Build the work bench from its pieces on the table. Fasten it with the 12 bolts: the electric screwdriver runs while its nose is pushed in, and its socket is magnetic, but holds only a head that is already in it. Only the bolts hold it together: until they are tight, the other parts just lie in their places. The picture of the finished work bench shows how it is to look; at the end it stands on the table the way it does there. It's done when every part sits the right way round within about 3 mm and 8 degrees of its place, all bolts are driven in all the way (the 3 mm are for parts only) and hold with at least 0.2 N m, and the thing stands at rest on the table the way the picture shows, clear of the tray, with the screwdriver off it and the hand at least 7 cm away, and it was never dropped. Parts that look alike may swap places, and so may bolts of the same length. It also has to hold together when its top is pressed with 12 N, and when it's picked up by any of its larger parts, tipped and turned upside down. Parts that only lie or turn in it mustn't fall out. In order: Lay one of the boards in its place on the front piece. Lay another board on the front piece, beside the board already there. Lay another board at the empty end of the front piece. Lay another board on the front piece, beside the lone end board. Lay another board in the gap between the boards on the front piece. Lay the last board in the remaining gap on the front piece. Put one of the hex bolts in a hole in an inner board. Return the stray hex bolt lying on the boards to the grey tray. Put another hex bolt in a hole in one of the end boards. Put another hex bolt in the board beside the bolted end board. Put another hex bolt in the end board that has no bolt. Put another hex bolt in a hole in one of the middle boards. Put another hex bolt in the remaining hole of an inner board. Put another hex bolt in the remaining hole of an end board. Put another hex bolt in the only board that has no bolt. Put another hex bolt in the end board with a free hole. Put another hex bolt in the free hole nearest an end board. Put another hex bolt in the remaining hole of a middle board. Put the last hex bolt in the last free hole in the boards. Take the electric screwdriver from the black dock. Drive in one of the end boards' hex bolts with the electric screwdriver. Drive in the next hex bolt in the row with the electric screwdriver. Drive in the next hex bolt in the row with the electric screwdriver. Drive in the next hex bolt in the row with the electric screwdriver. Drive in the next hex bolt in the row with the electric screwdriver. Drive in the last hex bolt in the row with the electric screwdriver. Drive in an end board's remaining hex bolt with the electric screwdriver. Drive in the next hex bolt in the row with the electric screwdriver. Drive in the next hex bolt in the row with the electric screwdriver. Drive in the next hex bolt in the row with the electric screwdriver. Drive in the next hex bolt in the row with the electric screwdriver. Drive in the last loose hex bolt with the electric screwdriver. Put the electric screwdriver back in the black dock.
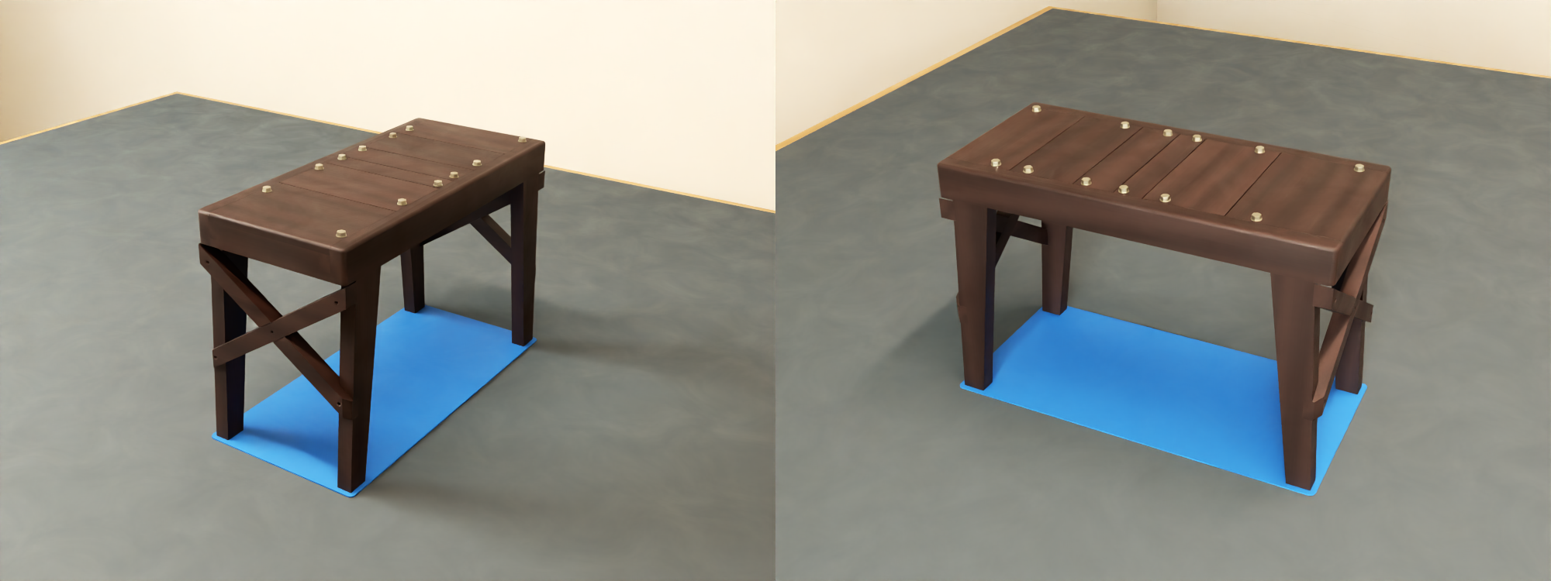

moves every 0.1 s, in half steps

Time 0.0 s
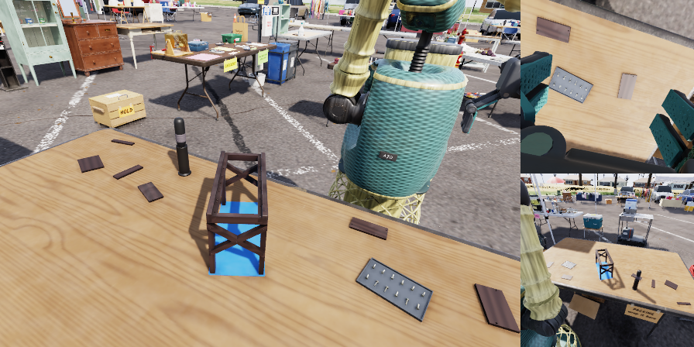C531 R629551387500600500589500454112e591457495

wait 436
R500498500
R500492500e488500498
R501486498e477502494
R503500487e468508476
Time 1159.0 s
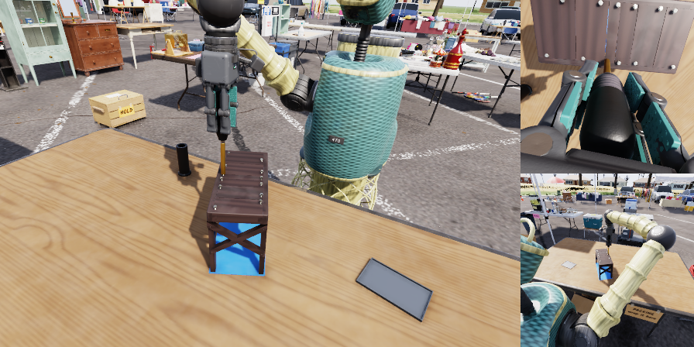C531 R484555398499600500479500402033e456496515

R501510498
hold
hold
hold
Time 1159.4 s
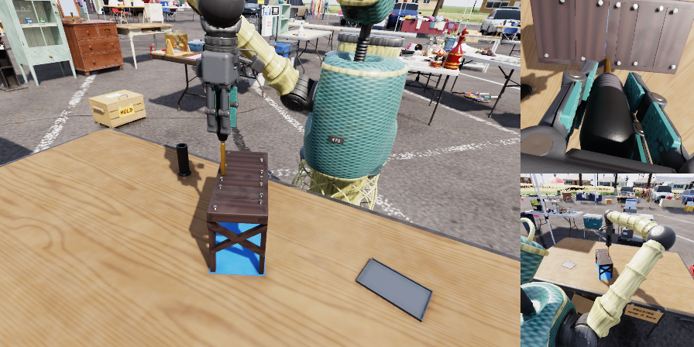C531 R484555398499600500479500402033e456496515

hold
R501510498
hold
hold
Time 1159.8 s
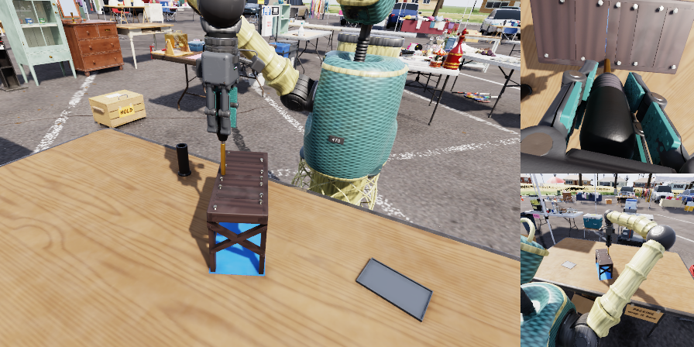C531 R484555398499600500479500402033e456496515

hold
hold
hold
hold
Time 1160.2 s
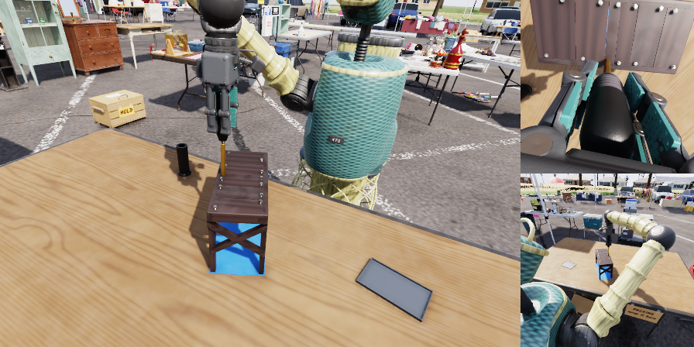C531 R484555398499600500479500402033e456496515

hold
R500510500
hold
hold
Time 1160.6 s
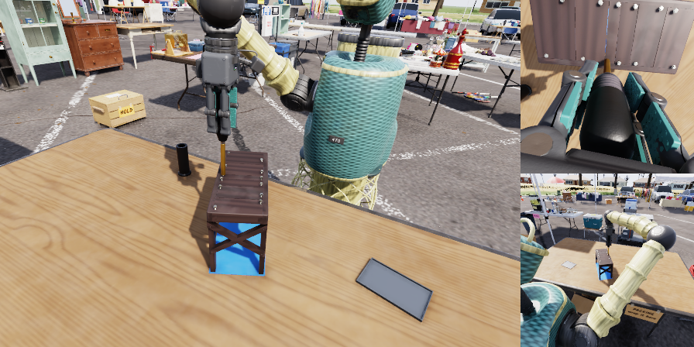C531 R484555398499600500479500402033e456496515

R501510498
hold
hold
hold
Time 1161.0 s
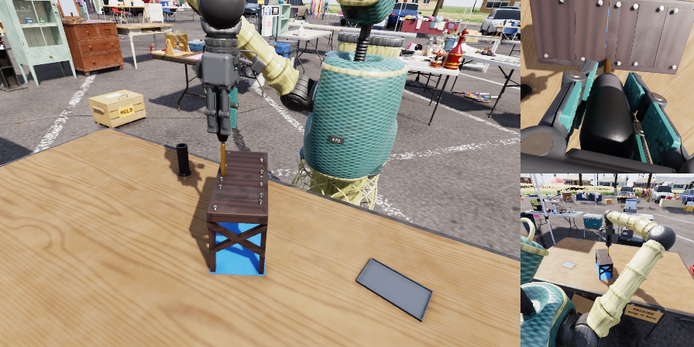C531 R484555398499600500479500402033e456496515

hold
R501510498
hold
hold
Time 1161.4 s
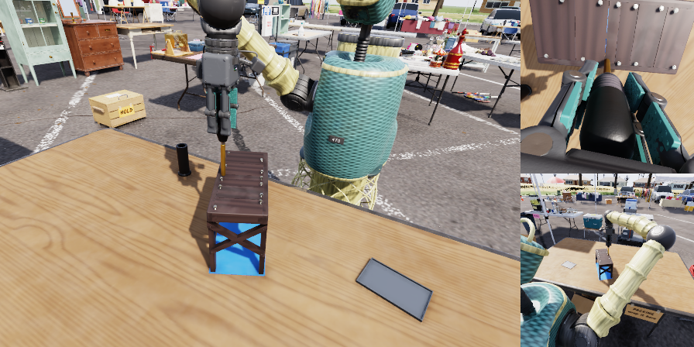C531 R484555398499600500479500402033e456496515

R500510500
hold
hold
R501510498
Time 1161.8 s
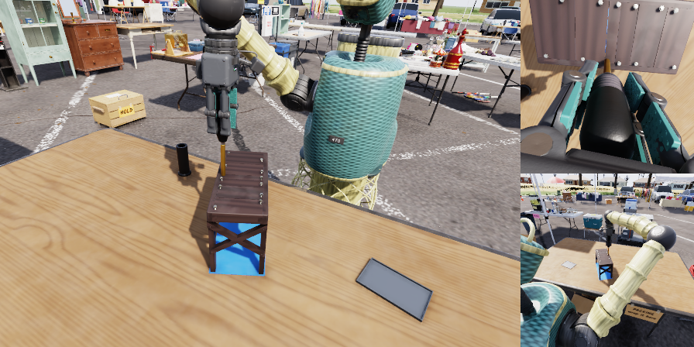C531 R484556398499600500479500402033e456496515

hold
hold
hold
hold
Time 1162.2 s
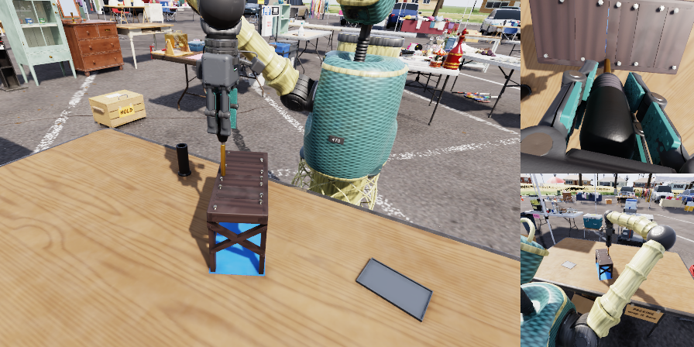C531 R484556398499600500479500402033e456496515

hold
R500512500
hold
hold
hold
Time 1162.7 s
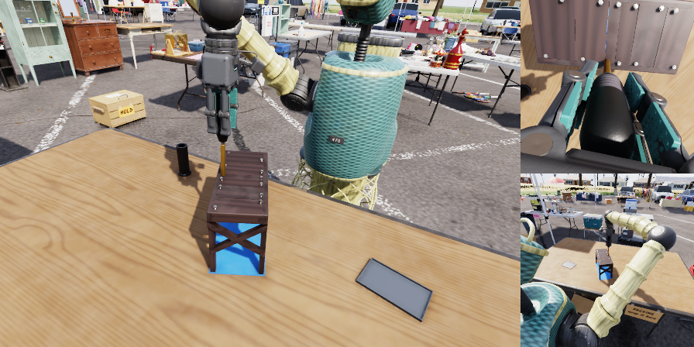C531 R484556398499600499479499402033e456496515

hold
hold
hold
hold
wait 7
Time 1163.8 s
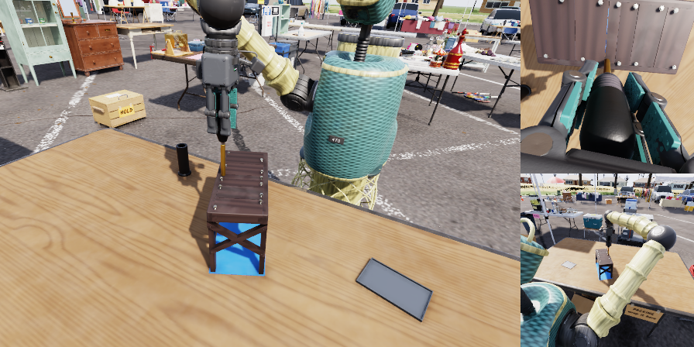C531 R484556398499600499479499402033e456496515

hold
hold
hold
hold
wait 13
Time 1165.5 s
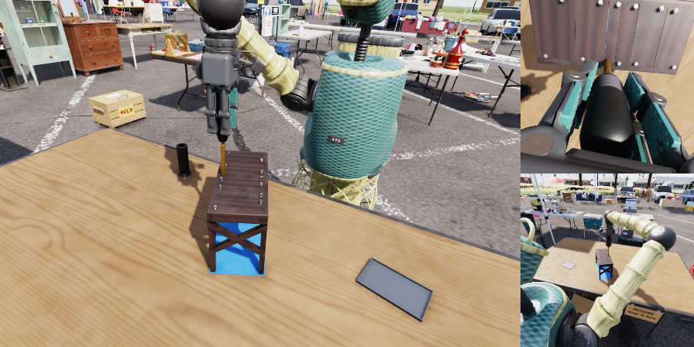C531 R484556398499600499479499402033e456496515

hold
hold
hold
hold
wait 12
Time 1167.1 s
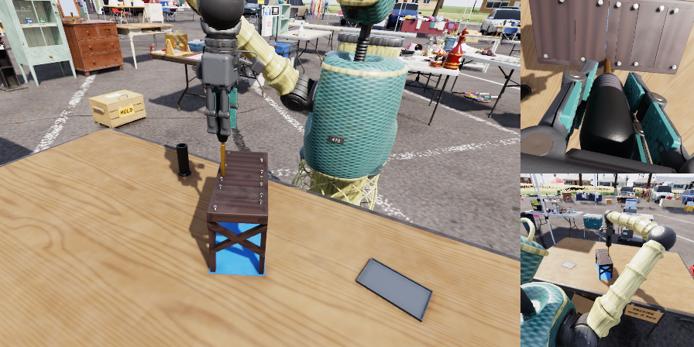C531 R484556398499600500479499402033e456496515

hold
hold
hold
hold
hold
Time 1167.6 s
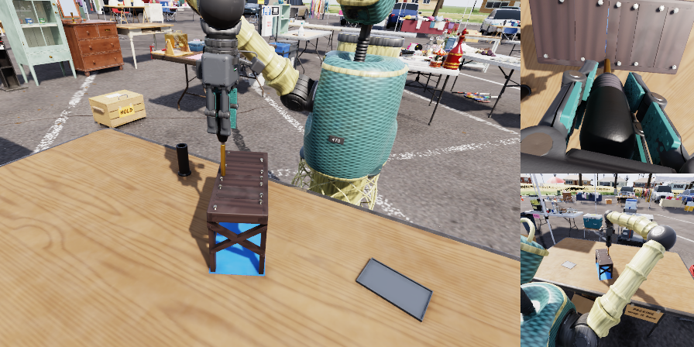C531 R484556398499600500479499402033e456496515

hold
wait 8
R501510498
R501506498
R501498498
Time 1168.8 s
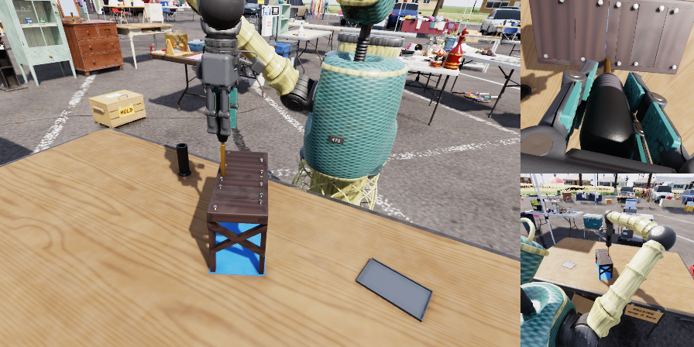C531 R484555398499600500479500402033e456496515

R500492500
R500486500
R501476498
R503468497
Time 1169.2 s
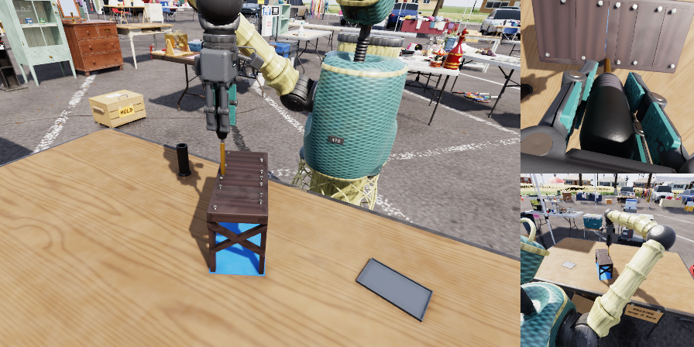C531 R484553398500600500479500402033e457495515

R501474483
R497484469e510504472
R496498471
R498508483
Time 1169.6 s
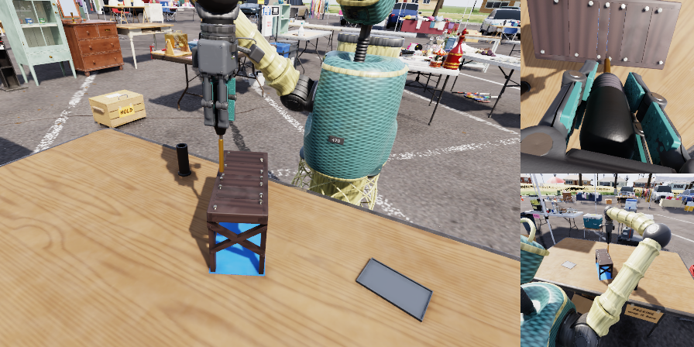C531 R483549393499600500479500402033e459495511

hold
R501500498
hold
hold
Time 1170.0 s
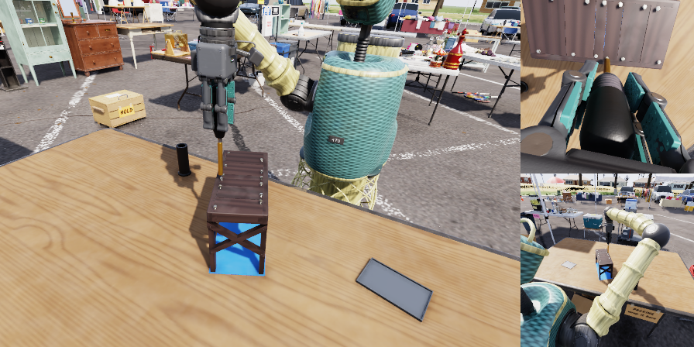C531 R483550392499600500479500402033e459495510

hold
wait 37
R502500501
R502504501
R502508501
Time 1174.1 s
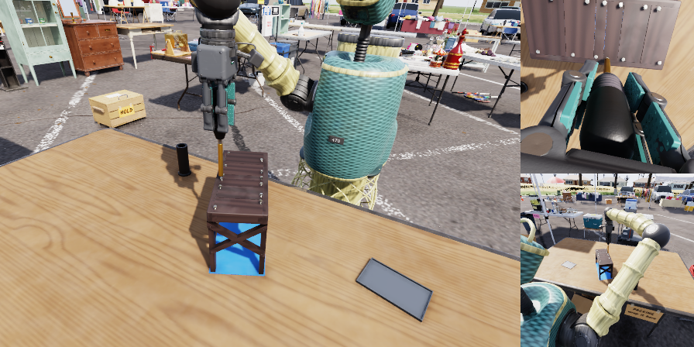C531 R483551392499600500479500402033e459495510

R501508498
R501504498
R503500500
hold
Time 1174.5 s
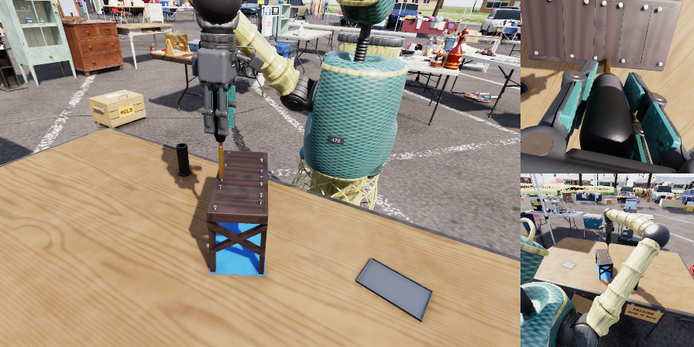C531 R483553392499600500479500402033e459496510

R504500501
hold
R504500501
hold
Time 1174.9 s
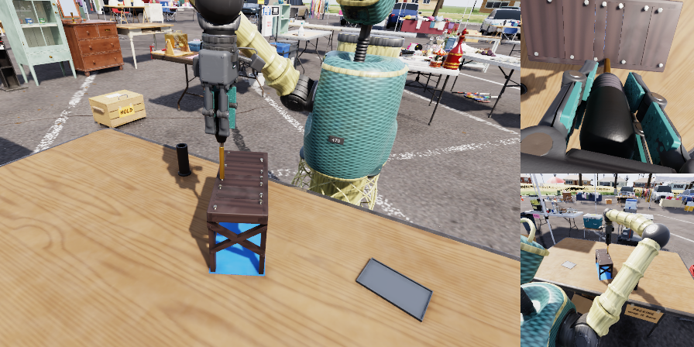C531 R484553392499600500479500402033e459496510

R502500501
hold
hold
hold
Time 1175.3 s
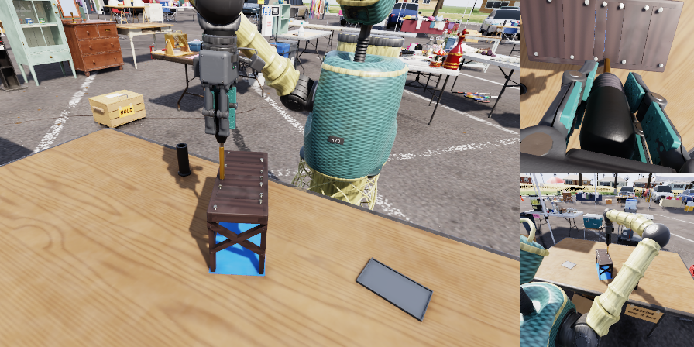C531 R484553392499600500479500402033e459496510

hold
hold
hold
hold
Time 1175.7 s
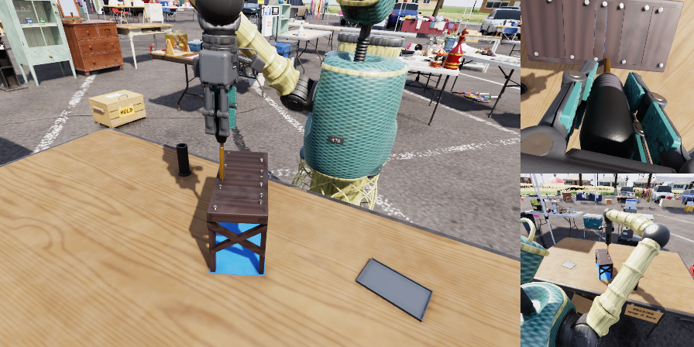C531 R484553392499600500479500402033e459496510

hold
hold
hold
hold
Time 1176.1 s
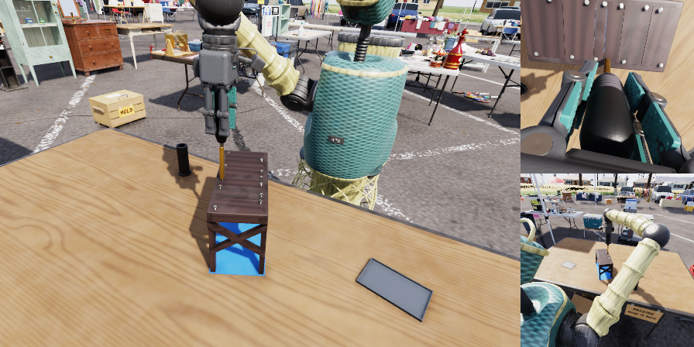C531 R484553392499600500479500402033e459496510

hold
hold
hold
hold
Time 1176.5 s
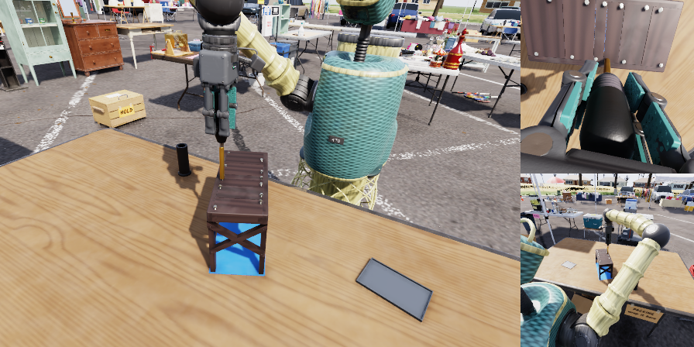C531 R484553392499600500479500402033e459496510

hold
hold
hold
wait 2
R500500500
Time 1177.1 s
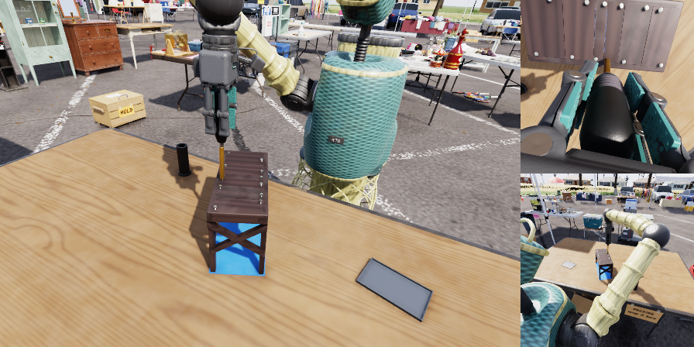C531 R484553392499600500479500402033e459496510

hold
R500502500
R501504498
R501506498
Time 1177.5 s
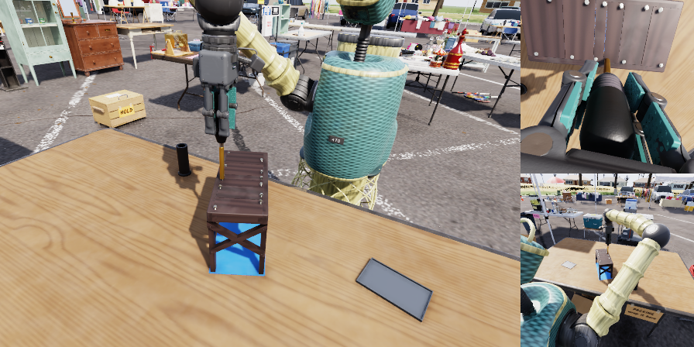C531 R484553392499600500479500402033e459496510

R501508498
R500508500
R500508500
R500510500
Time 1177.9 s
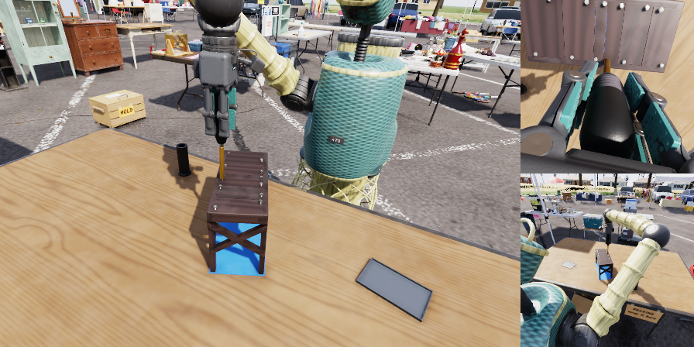C531 R484554392499600500479500402033e459496510

R501510498
hold
hold
R500508500
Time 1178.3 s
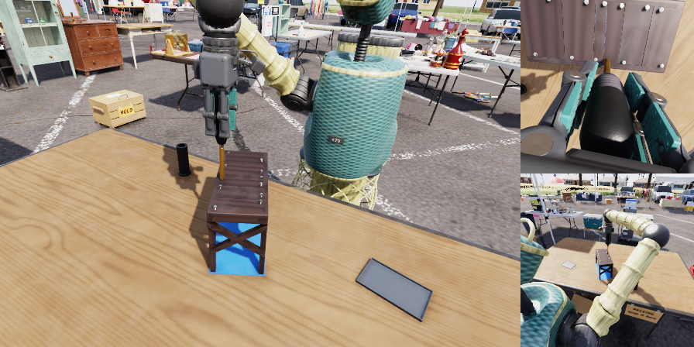C531 R484554392499600500479500402033e459496510

hold
hold
R501508498
hold
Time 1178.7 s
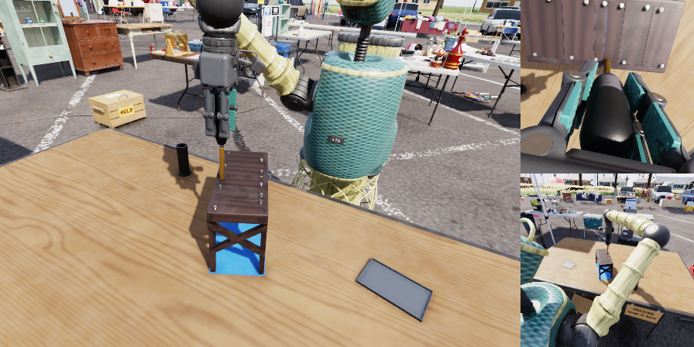C531 R484554392499600500479500402033e459496510

hold
R498508499
hold
R501508498
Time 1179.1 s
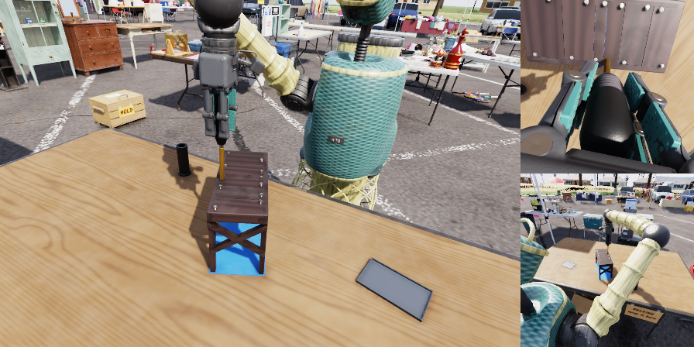C531 R484555392499600500479500402033e459496510

R501508498
hold
R500508500
hold
